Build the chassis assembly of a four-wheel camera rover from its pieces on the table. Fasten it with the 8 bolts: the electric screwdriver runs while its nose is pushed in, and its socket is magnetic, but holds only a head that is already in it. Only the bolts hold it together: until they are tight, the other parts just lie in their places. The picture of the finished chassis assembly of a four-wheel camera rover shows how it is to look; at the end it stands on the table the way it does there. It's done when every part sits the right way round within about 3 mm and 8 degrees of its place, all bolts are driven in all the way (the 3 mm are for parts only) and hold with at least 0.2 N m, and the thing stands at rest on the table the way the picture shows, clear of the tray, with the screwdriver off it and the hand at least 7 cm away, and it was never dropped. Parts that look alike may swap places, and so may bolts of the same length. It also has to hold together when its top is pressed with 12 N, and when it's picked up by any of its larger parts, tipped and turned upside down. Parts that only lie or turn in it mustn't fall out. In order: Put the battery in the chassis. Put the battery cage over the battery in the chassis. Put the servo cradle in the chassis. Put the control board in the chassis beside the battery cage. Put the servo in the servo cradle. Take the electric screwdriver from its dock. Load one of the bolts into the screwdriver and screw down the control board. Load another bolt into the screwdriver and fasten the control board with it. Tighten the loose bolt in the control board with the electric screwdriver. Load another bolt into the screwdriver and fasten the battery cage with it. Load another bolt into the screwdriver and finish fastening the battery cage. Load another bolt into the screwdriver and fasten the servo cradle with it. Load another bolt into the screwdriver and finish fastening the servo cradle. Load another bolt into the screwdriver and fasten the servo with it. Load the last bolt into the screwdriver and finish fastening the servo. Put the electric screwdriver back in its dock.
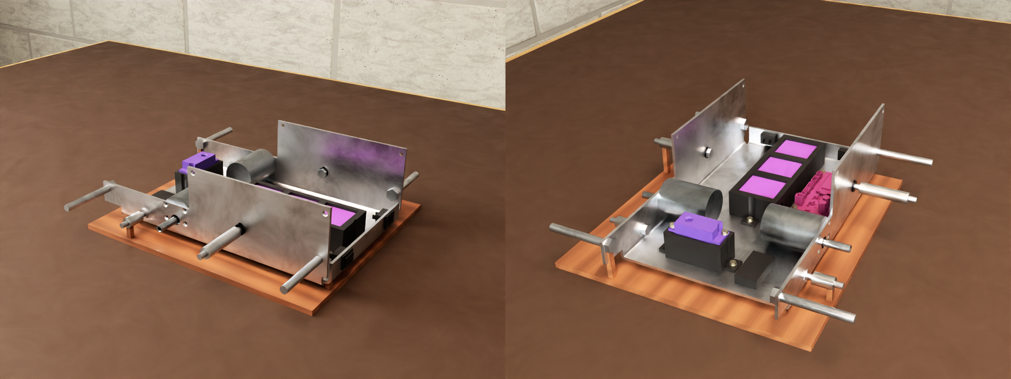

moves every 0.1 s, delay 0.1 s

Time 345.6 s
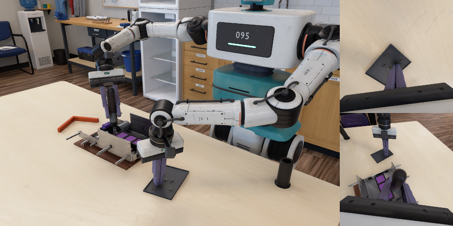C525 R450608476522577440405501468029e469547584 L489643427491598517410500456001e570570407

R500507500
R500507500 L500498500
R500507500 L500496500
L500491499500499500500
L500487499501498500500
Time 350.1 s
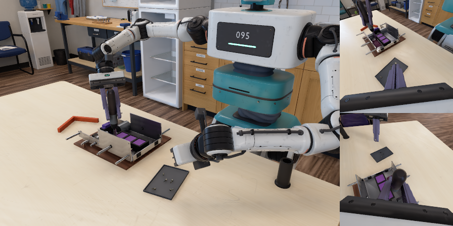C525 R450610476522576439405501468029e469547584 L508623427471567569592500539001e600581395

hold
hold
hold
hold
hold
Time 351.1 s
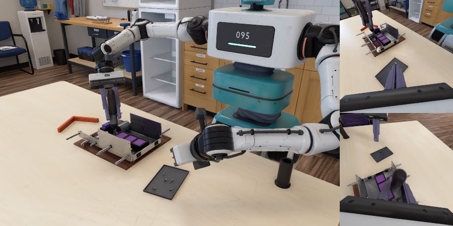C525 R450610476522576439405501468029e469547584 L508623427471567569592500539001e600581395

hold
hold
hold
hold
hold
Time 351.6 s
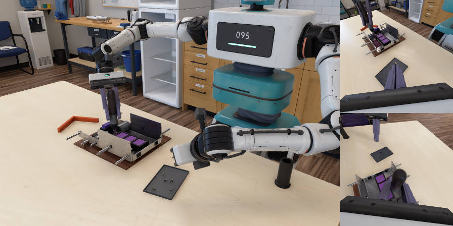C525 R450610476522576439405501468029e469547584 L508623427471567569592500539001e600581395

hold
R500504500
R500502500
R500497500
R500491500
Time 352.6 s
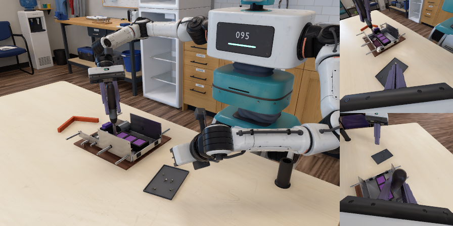C525 R450604476522576439405501468029e469546585 L508623427471567569592500539001e600581394

hold
hold
hold
R500499501
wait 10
R500499500
R500494499
R500488499
R501477499
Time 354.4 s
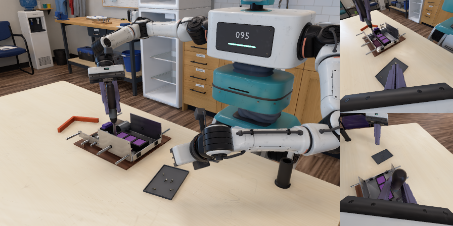C525 R450603476521576439405501468029e469545585 L508623427471567569592500539001e600581395

R501468499
R505464497
R510464493
R518471486
R525481481
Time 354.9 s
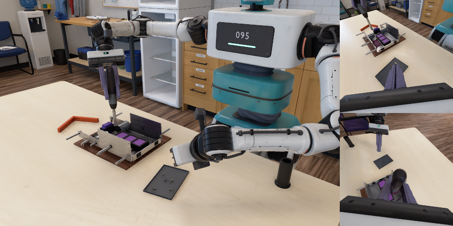C525 R454585473521577439405501468029e468545583 L508623427471567569592500539001e600581395

R527493480
R525502481e494504490
R519512485
R512520491
R506528496
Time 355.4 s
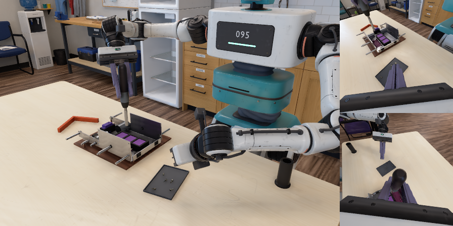C525 R466588464521577439405501468029e465548578 L508623427471567569592500539001e600581395

R502532499
R501529501
R500523502
R500515502
R500508501
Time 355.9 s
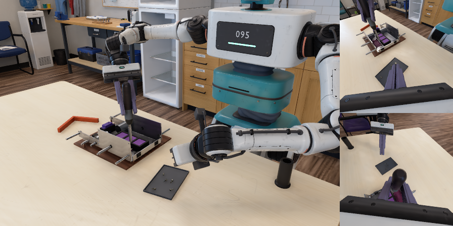C525 R466602464522576439405501468029e466550579 L508623427471567569592500539001e600581395

R500502500
hold
hold
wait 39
R500500500
R500501500
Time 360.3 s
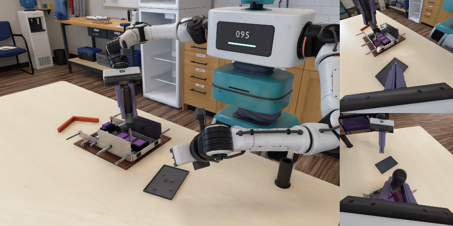C525 R466603464521576439405501468029e466550579 L508623427471567569592500539001e600581395

R500504501
R500507501
R500508501
R500507500
R500505500
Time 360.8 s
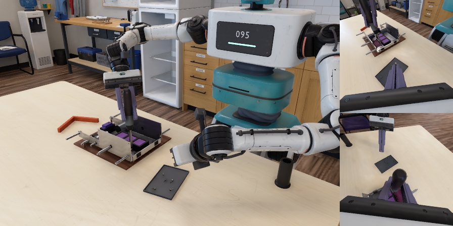C525 R466606464521576439405501468029e466551579 L508623427471567569592500539001e600581395

R500504500
R500503500
hold
hold
hold
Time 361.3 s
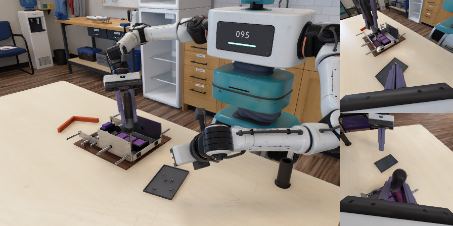C525 R466608464521576439405501468029e466551579 L508623427471567569592500539001e600581395

hold
hold
hold
hold
hold
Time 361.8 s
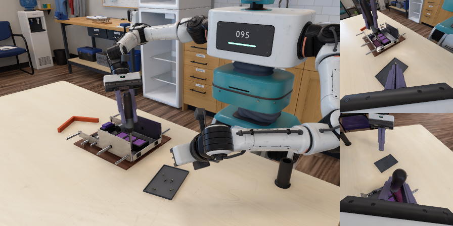C525 R466608464521576439405501468029e466551579 L508623427471567569592500539001e600581395

hold
hold
hold
hold
hold
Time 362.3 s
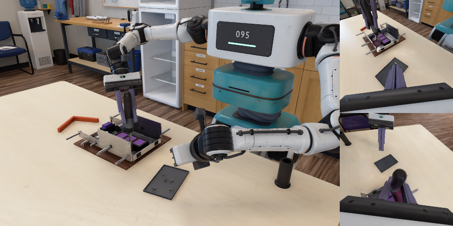C525 R466608464521576439405501468029e466551579 L508623427471567569592500539001e600581395

hold
hold
hold
hold
hold
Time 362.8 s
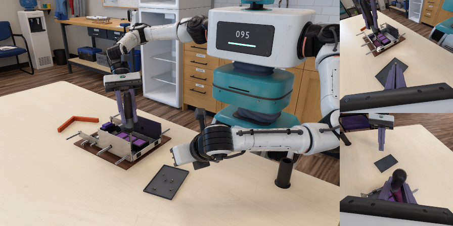C525 R466608464521576439405501468029e466551579 L508623427471567569592500539001e600581395

hold
R501499501
hold
hold
R500500500
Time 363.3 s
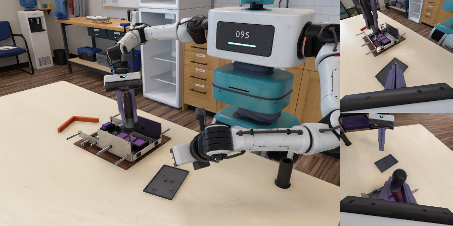C525 R466608464521576439405501468029e466551579 L508623427471567569592500539001e600581395

hold
hold
hold
hold
hold
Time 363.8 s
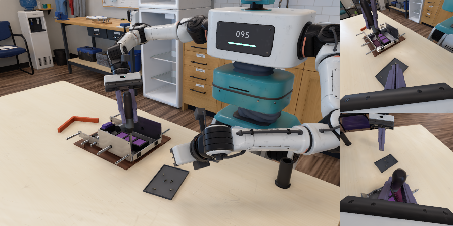C525 R466608464521576439405501468029e466551579 L508623427471567569592500539001e600581395

hold
hold
hold
hold
hold
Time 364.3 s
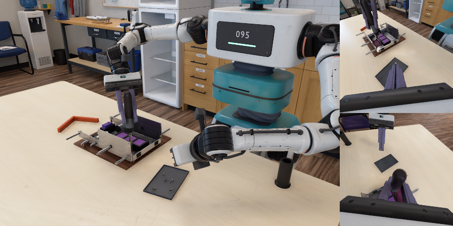C525 R466608464521576439405501468029e466551579 L508623427471567569592500539001e600581395

hold
hold
hold
hold
hold
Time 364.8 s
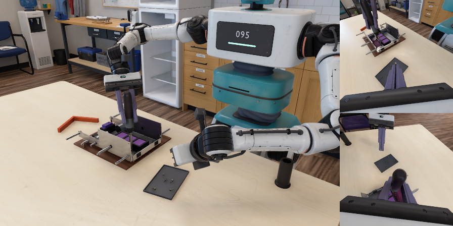C525 R466608464521576439405501468029e466551579 L508623427471567569592500539001e600581395

hold
hold
hold
hold
hold
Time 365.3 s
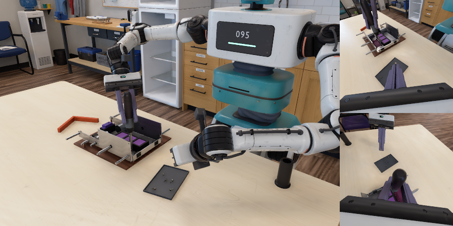C525 R466608464521576439405501468029e466551579 L508623427471567569592500539001e600581395

hold
hold
hold
R500500501
R500501501
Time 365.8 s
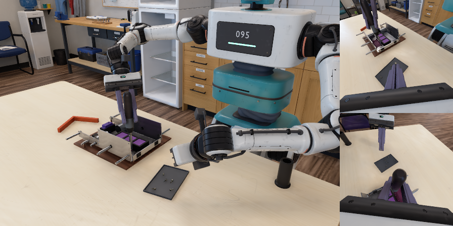C525 R466608464521576439405501468029e466551579 L508623427471567569592500539001e600581395

R500503500
R500505500
R500507500
R500507500
R500507500
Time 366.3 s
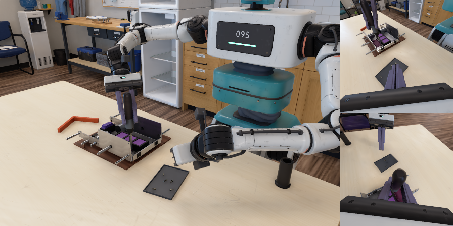C525 R466609464521576439405501468029e466551579 L508623427471567569592500539001e600581395

R500506500
R500506500
R500506500
hold
hold
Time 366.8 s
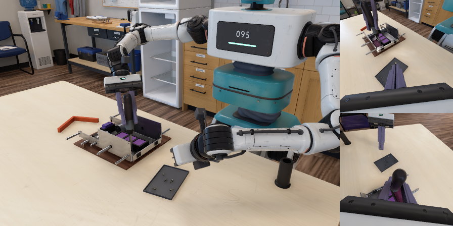C525 R466610464521576439405501468029e466552579 L508623427471567569592500539001e600581395

hold
hold
hold
R500506500
hold
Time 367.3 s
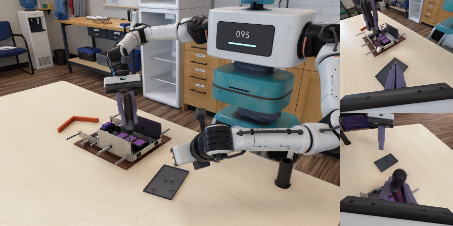C525 R466610464521576439405501468029e466552579 L508623427471567569592500539001e600581395

hold
hold
hold
hold
R500506501
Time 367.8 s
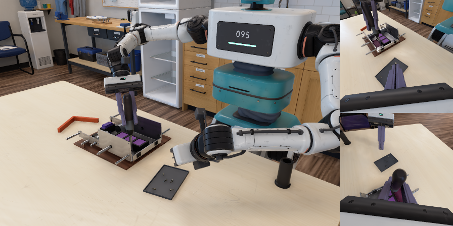C525 R466610464521576439405501468029e466552579 L508623427471567569592500539001e600581395

hold
hold
hold
hold
hold
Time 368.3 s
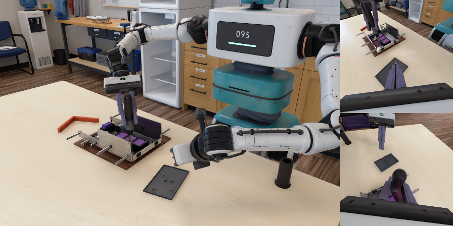C525 R466610464521576439405501468029e466552579 L508623427471567569592500539001e600581395

hold
hold
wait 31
R500504500
R500501500
R500495500
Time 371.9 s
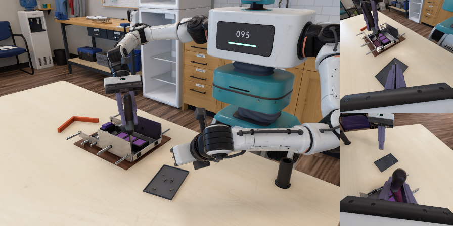C525 R466610464521576439405501468029e466552579 L508623427471567569592500539001e600581395

R500490501
R500487501
R500484500
R500490500
hold
